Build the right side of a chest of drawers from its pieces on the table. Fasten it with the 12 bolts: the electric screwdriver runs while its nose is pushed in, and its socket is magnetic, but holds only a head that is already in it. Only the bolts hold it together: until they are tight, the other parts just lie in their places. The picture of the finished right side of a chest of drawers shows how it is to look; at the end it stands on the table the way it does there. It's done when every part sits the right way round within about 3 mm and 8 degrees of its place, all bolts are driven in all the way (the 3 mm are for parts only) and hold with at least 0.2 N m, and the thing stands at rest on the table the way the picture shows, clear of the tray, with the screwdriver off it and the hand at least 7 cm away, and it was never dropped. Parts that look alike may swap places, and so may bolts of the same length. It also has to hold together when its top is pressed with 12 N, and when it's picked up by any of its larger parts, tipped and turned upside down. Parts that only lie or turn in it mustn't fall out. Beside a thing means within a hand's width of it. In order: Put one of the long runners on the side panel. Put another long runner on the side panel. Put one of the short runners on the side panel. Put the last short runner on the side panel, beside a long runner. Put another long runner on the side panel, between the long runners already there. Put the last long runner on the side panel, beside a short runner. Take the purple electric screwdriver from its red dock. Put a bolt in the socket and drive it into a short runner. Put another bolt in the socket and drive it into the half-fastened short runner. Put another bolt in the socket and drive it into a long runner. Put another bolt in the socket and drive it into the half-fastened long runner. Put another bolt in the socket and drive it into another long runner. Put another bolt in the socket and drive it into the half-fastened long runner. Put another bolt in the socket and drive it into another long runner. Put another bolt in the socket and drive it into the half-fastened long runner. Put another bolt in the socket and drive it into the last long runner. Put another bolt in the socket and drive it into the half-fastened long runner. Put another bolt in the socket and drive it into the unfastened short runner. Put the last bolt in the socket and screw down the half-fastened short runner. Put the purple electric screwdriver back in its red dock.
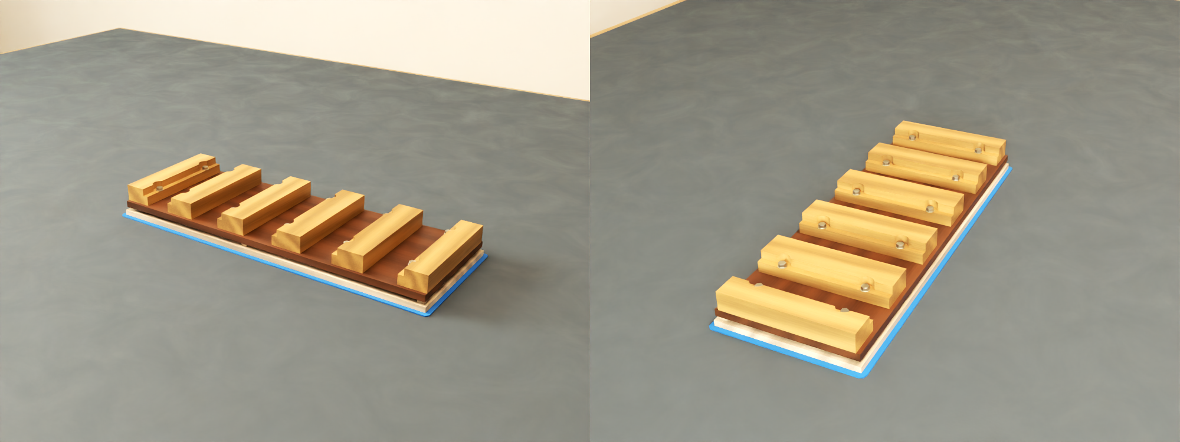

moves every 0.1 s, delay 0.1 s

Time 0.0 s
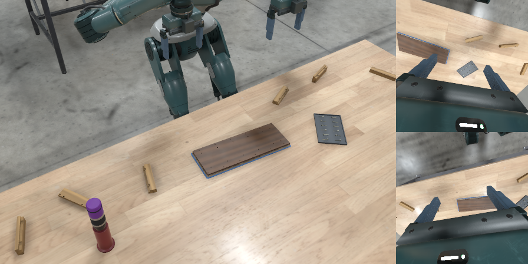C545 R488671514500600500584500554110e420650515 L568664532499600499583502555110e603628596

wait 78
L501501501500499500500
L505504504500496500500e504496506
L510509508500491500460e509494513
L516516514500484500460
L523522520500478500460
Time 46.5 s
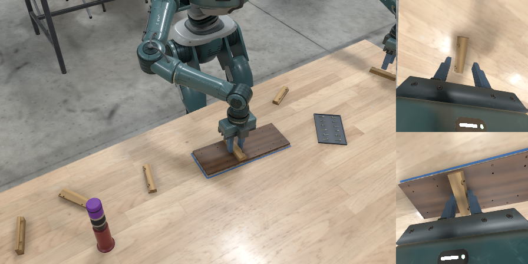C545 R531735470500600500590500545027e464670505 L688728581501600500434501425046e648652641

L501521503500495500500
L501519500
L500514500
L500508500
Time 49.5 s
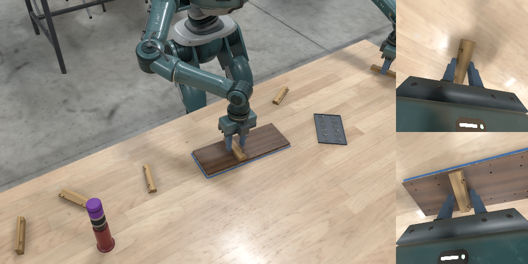C545 R531731470500600499590500545039e463669505 L689735582501600500439500420027e648655640

R499470500 L486478488501504500500
R499473500 L477482480501506500500
R501480501 L469487473500508501500
R501489501 L463490468500509501500
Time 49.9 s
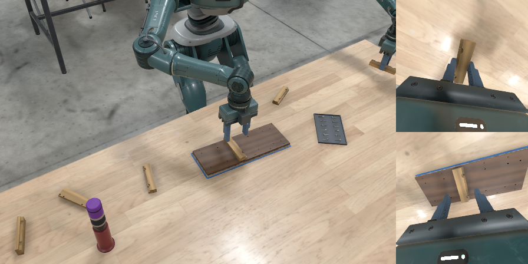C545 R530720470500600499590500545056e462664504 L681727576501600501434501425027e648651640

L460490465500510500500
L458492464500511500500e499494479
L459494465500511500500
L460493466500511501500
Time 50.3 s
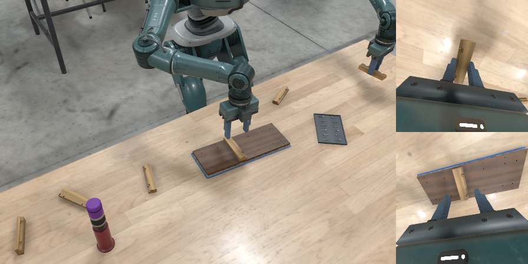C545 R531718470500600499590500545056e462664504 L665723562501600500424501435027e648650634

L460491465499511501500
R500500500 L461491465499510500500
L464492467500510500500
L469494473500508500500
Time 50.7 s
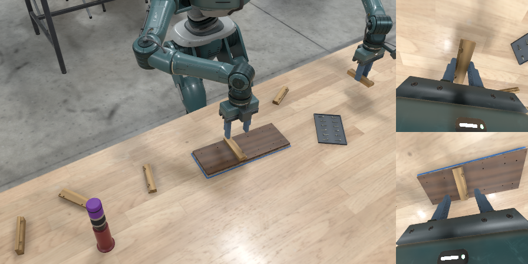C545 R531718470500600499590500545056e462664504 L648719548501600500415500448027e646649623

L476496479499506500500
L484498486499504500500
L492499493
L497500497
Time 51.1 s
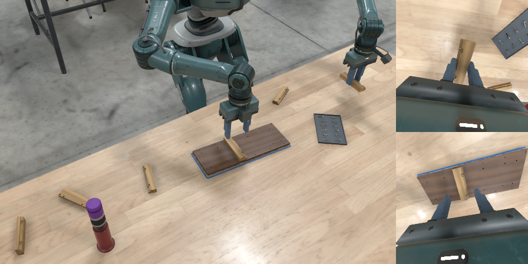C545 R531718470500600499590500545056e462664504 L639718540501600499411500455027e643648614

hold
hold
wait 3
B500498500
B500496500
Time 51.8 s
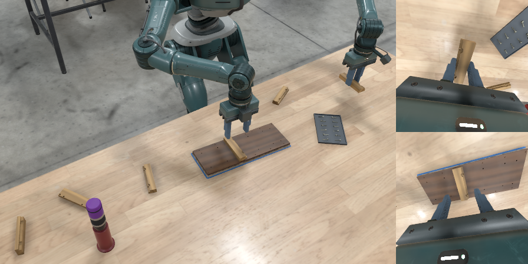C545 R531718470500600499590500545056e462664504 L639718539500600499411500455027e643648613

B500492500
B500488500
B500485500
B500482500
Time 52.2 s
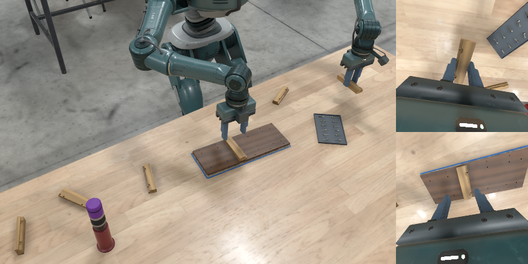C545 R527718468500600499590500545056e460664502 L636718537500600499411500455027e640649612

B500479500
B500475500
B500473500
B500470500
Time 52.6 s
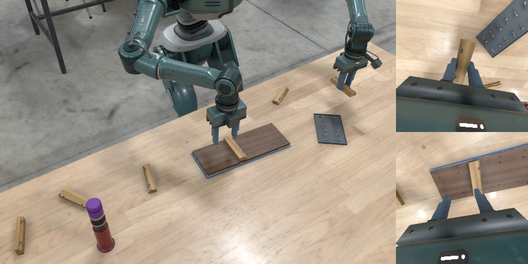C545 R520718463500600499590500545056e452664497 L628718532500600499411500455027e633648607

B500468500
B500466500
B500464500
B500463500
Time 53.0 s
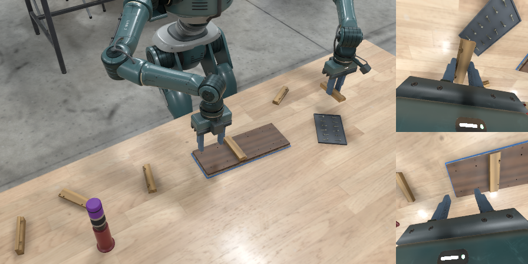C545 R508718455500600499590500545056e441664490 L617718525500600499411500455027e622648600

B500462500
B500461500
B500459500
B500459500
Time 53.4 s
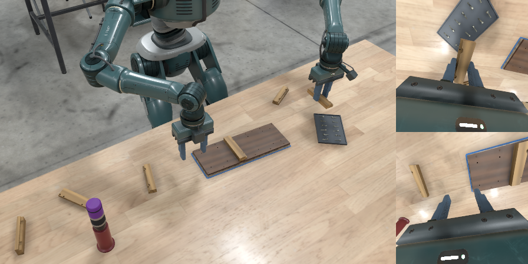C545 R495718447500600499590500545056e428664481 L603718516500600499411500455027e609648591

B500459500
B500460500
B500460500
B500461500
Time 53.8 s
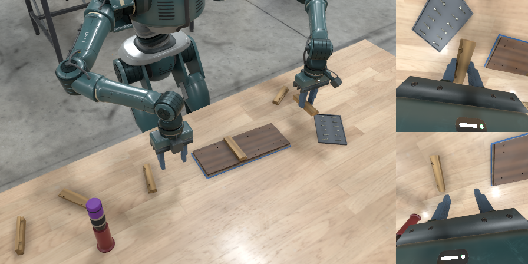C545 R481718437500600499590500545056e414664472 L589718506500600499411500455027e595648581

B500462500
B500464500
B500465500
B500467500
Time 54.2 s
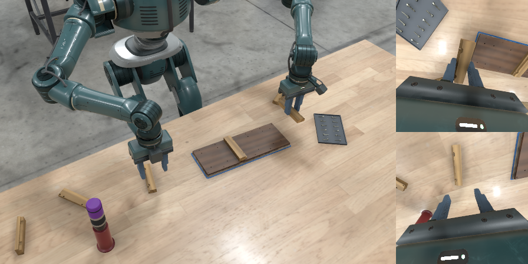C545 R467718428500600500590500545056e401664463 L576718497501600499411500455027e581648573

B499470500
B499473499
L500500501 B500475500
B501477500
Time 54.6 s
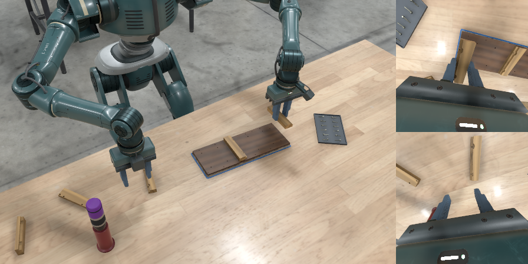C545 R457718422500600499590500544056e390664456 L565718491501600499411500455027e570648566

B500481500
B500484500
B500488500
B500491500
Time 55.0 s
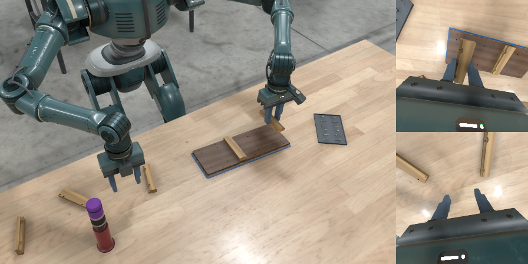C545 R451718417500600499590500544056e383664451 L559718487501600499411500455027e564648561

B500495500
hold
hold
hold
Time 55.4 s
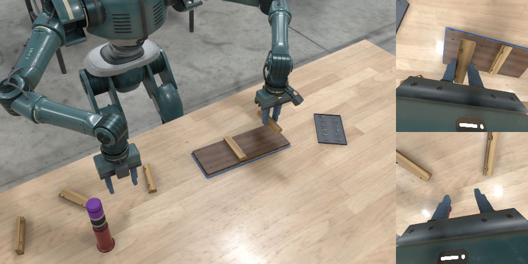C545 R449718416500600500590500544056e381664450 L557718486501600499411500455027e561648560

hold
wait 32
R502500503500501500500 L499502499
R504500508500502500500 L497507498
R509501517500504500500 L496513498
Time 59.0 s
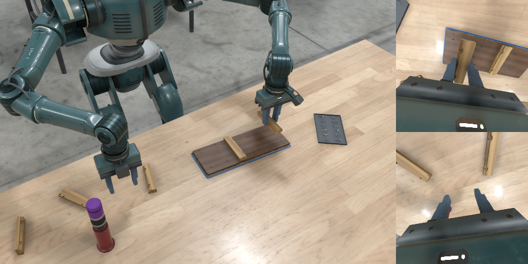C545 R449718417500600499590500544056e381664450 L557718485500600499411500455027e561649559

R515501526500506500500 L496518498
R520502535501508500500 L497521498
R523503540501509500500 L498523498
R521506538501509500500 L499520499
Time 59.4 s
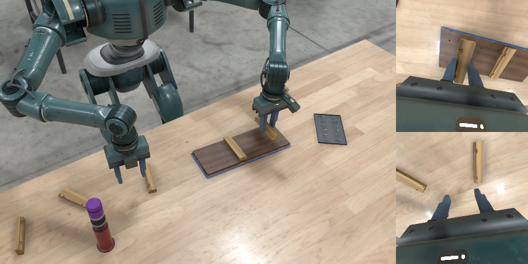C545 R455718427500600500593500537056e383666450 L556725484500600499411500455027e561652558

R516511531500507500500 L500515500
R510514520500505500500 L500509500
R505515511
R502513504501501500500
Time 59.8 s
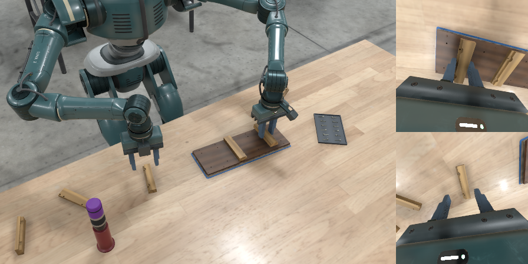C545 R462722440500600500596500526056e387670450 L556732484500600499411500455027e560655556

R501509501
R500505500500500500500 L500500500
hold
hold
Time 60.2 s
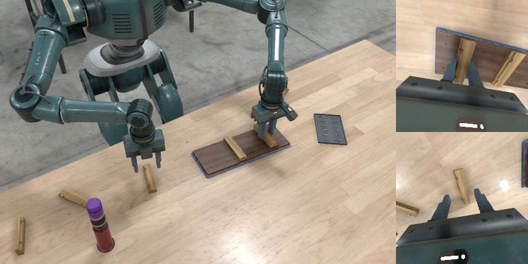C545 R462726441499600501597500526056e388671451 L555732484500600499411500455027e560655556

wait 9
L500502500
L500505500501500500500
L500507501
L500506501
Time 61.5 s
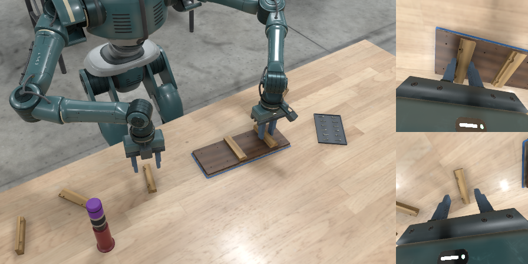C545 R462726441500600500597500526056e387671451 L556733484500600500411500455027e560656556

L500504500
L500503500
L500503500
L500503500
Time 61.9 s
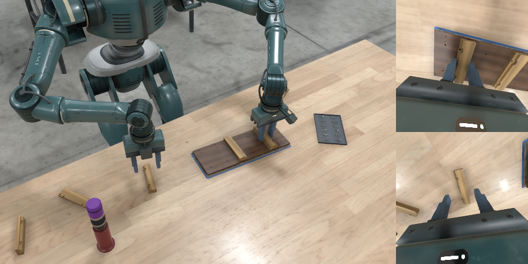C545 R462726441500600500597500526056e387671451 L556735484501600500411501455027e559657556

L500504500501500500500
hold
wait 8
L500503501
L499502501
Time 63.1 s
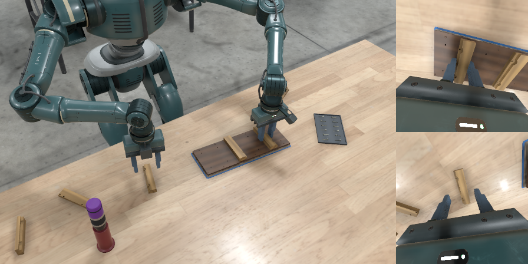C545 R462726441500600500597500526056e387671451 L556735484501600500411501455027e559657555

L499501501
hold
L499501500
L500501500501500501500
hold
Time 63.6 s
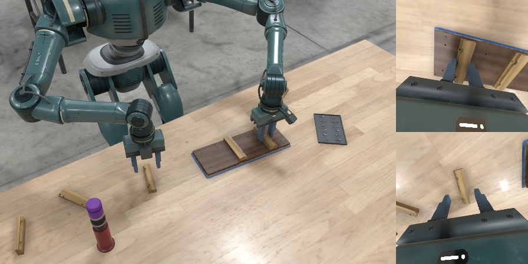C545 R462726441500600500597500526056e387671451 L556735484501600500411501455027e559657555

hold
hold
L500502501
hold
L500503501
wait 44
R501503500500500500486
R502509499500499500500
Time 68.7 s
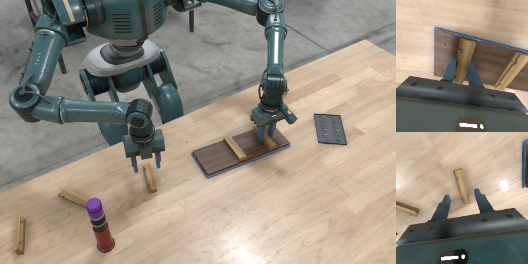C545 R462726441500600500597500526056e387671451 L556735484501600500411501455027e559657556

R502516499
R502521499500499500500
R501522499
R501519500500499500500
